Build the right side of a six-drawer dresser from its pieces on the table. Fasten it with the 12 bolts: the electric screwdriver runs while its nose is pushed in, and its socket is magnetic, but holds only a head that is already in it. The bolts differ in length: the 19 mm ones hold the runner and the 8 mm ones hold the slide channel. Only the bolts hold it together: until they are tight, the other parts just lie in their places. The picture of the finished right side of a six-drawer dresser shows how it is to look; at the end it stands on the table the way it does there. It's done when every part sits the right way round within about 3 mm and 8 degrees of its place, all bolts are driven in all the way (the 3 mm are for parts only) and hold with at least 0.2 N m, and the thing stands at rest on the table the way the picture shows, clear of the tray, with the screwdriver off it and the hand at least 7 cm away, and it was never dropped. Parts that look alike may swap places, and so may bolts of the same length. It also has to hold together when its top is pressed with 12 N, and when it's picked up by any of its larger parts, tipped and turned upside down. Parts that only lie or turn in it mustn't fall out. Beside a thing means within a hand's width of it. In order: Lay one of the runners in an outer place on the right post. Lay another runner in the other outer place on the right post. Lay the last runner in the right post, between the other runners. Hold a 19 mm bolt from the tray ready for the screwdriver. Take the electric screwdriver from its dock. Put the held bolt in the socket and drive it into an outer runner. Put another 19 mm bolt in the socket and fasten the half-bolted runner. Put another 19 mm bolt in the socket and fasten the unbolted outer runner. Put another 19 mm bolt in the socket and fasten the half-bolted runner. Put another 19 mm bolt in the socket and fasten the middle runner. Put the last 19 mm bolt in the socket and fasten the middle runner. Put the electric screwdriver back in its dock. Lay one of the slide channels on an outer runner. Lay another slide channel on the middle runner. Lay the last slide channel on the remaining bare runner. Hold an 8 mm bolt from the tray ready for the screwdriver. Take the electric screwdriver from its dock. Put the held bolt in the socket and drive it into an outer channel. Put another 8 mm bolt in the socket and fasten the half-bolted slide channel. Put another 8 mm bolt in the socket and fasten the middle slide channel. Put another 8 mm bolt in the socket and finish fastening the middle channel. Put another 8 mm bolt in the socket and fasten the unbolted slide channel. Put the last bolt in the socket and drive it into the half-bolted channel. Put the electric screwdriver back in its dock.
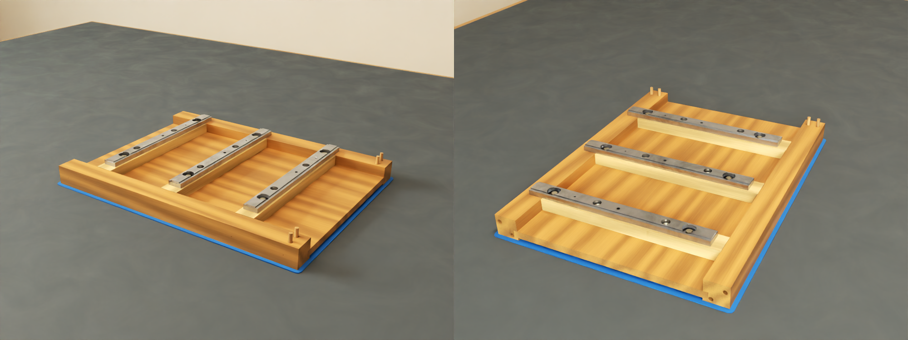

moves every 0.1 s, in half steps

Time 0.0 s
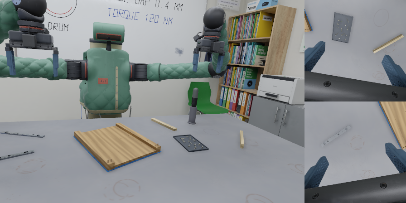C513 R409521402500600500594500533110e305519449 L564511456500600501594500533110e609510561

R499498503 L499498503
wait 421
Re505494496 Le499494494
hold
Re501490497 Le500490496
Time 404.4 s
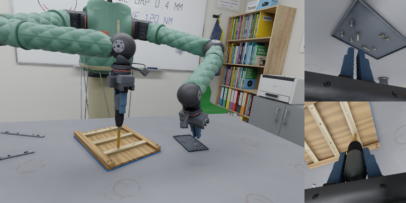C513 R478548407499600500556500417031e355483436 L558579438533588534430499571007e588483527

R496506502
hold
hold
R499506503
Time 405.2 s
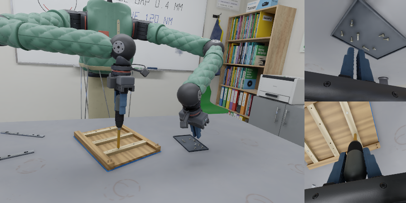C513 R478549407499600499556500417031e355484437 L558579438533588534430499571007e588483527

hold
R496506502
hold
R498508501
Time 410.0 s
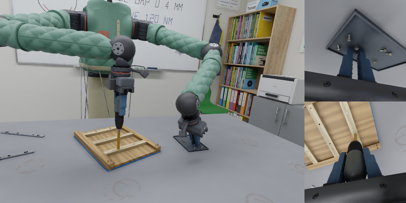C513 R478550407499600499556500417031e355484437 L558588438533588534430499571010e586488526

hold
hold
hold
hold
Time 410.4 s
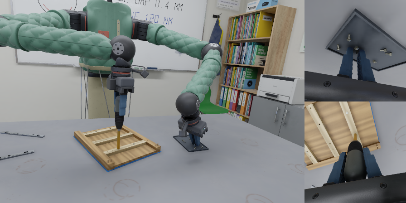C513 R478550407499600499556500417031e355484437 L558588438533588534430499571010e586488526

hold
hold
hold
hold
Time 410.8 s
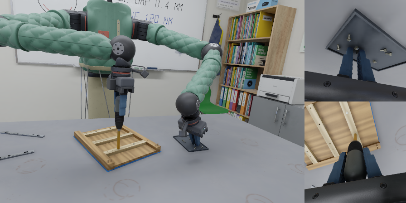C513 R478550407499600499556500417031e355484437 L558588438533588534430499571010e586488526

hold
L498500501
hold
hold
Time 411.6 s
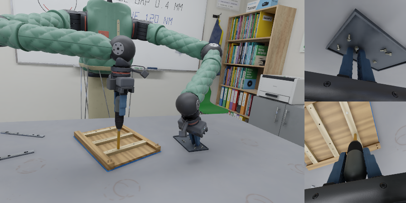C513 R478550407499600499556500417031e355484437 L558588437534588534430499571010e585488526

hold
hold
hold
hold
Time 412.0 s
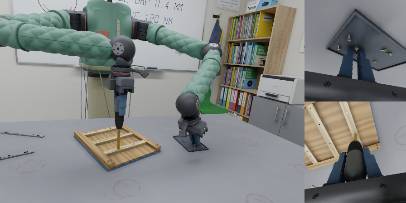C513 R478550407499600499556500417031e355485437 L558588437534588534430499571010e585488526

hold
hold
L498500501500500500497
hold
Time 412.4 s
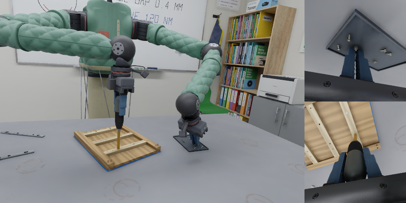C513 R478550407499600499556500417031e355485437 L558588437534588534430499571004e585488525

L498500501
hold
L500498500498500501495
hold
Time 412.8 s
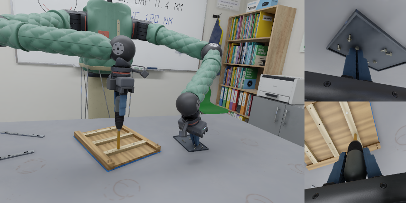C513 R478550407499600499556500417031e355484437 L558588437533588534430499571002e585488526

L498498501
hold
hold
hold
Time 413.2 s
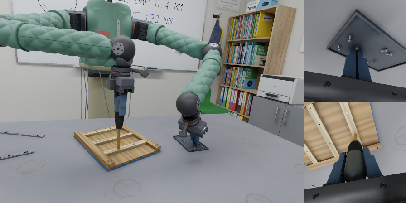C513 R478550407499600499556500417031e355484437 L558588437533588533430500571002e586488526

hold
hold
hold
hold
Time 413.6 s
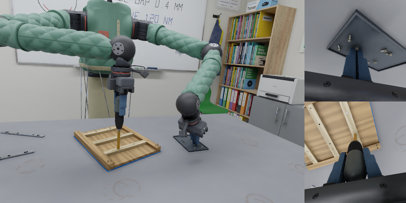C513 R478550407499600499556500417031e355484437 L558588437533588533430500571002e586488526

hold
hold
hold
hold
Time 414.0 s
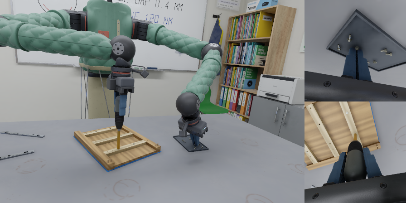C513 R478550407499600499556500417031e355484437 L558588437533588533430500571002e586488526

hold
hold
hold
hold
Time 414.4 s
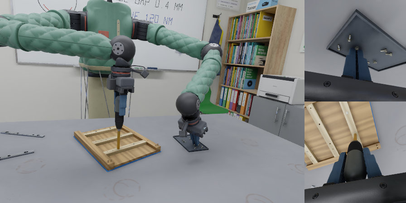C513 R478550407499600499556500417031e355484437 L558588437533588533430500571002e586488526

hold
hold
hold
hold
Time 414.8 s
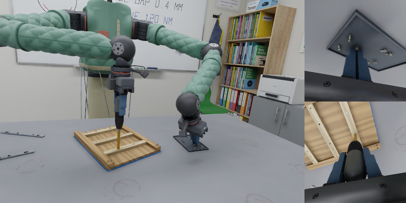C513 R478550407499600499556500417031e355484437 L558588437533588533430500571002e586488526

hold
hold
hold
hold
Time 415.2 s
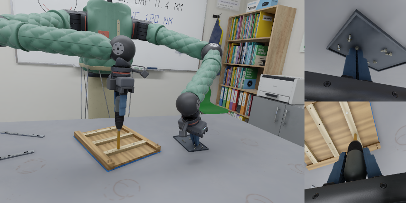C513 R478550407499600499556500417031e355484437 L558588437533588533430500571002e586488526

hold
hold
hold
hold
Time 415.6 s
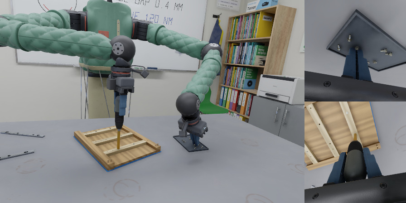C513 R478550407499600499556500417031e355484437 L558588437533588533430500571002e586488526

hold
hold
hold
hold
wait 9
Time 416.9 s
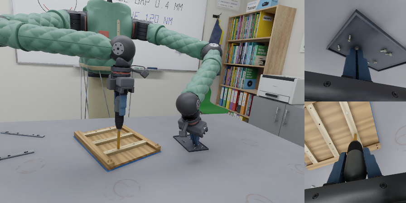C513 R478550407499600499556500417031e355484437 L558588437533588533430500571002e586488526

hold
hold
hold
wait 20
L496480502e491494486
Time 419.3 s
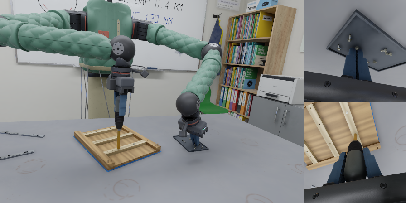C513 R478550407499600499556500417031e355484437 L558588437533588533430500571002e586488526

L492452502
L480446501499504516500
L466460503496510537500
L453476504491514551500
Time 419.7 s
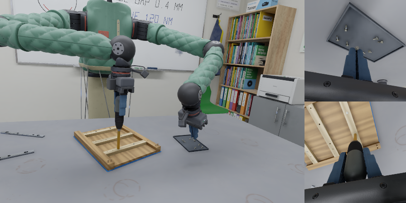C513 R478550407499600499556500417031e355484437 L554580437523592531433492574002e589484529

L444484502488516554500e518520533
R498498501 L440486500486516555500
R498482501 L438486501483516557500
R499462503 L440484500480516556500
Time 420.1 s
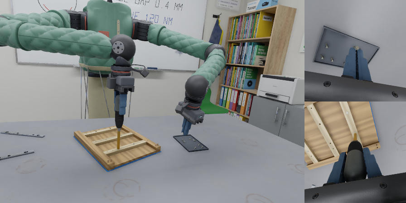C513 R478549407499600500556500417031e355484436 L542577437488597521449476582002e595488539

R501442506 L438482501477516553500e508538536
R519428522 L437478499474516552500
R546432545 L437478499471514551500
R569440560 L438480501469514552500
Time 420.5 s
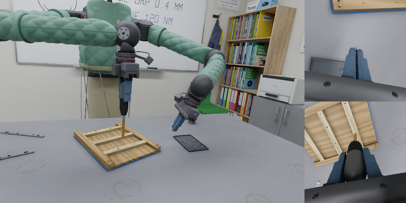C513 R483537412500600500556500417031e358479435 L530573437455589507468476592002e598496549

R575448564 L442480499467512551500
R576452566 L444480498468510549500
R574452567 L446480499468508544500e484562527
R573452569 L453480498469506537500
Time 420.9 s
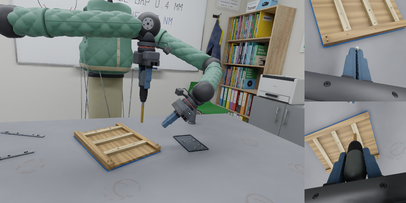C513 R500527426499600500556500417031e373475434 L518569436427568493482490598002e598507558

R568456563 L466484498475504527500
R552478548 L480490501485502516500
R532510529 L489494501
R511522510499500498500 L496496500
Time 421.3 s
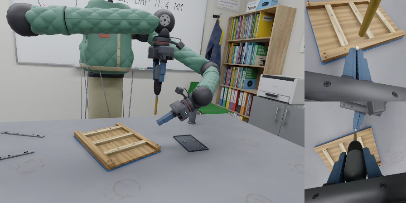C513 R511523436499600500556500417031e384474435 L514567436418556487484500599002e596513562

R503510505
hold
R496494502
hold
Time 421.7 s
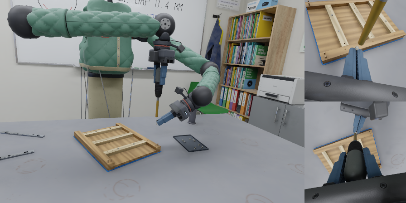C513 R512525436500600500556500417031e385475435 L514567436418556487484500599002e596513562

hold
hold
hold
hold
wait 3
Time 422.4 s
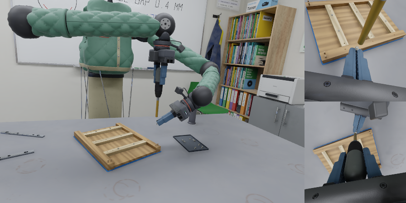C513 R512525436500600500556500417031e385475435 L514567436418556487484500599002e596513562

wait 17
R500496500
R504498498
R502502499
R498506501
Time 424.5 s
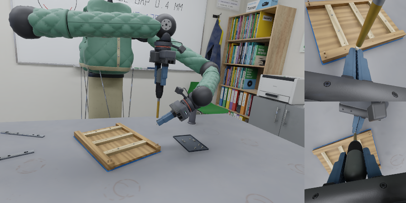C513 R513526436500600500556500417031e386475435 L514567436418556487484500599002e596513562

R498508501 L498496501
R498510501
R496506502
R497500504
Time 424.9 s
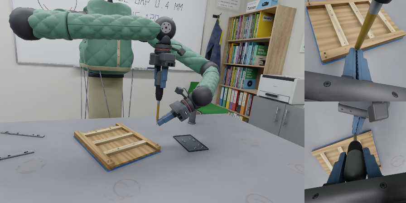C513 R513528435500600499556499417031e386477435 L514567436419557487484500599002e596513562

R497498504
R496498502
hold
hold
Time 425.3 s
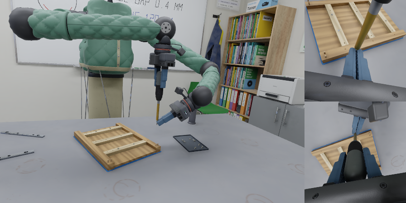C513 R513528435500600499556499417031e386477435 L514567436419557487484500599002e596513562

R498498501
hold
hold
hold
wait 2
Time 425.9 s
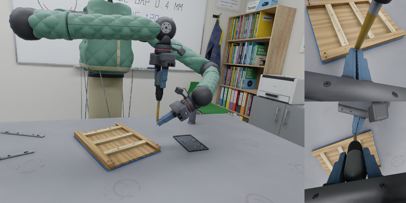C513 R513528435500600500556500417031e386477435 L514567436419557487484500599002e596513562

Re512494501
R496496502
hold
R497498504
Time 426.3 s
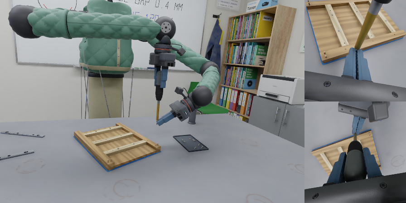C513 R513528435500600499556499417031e386475435 L514567436419557487484500599002e596513562

hold
hold
hold
R496496502
hold
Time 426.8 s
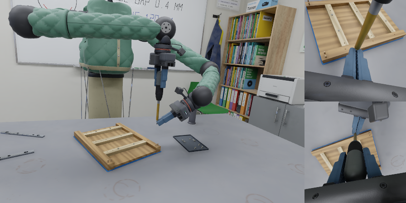C513 R513528435500600499556499417031e386475435 L514567436419557487484500599002e596513562

hold
hold
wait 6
R498496501500512500500
R498496501500534500500
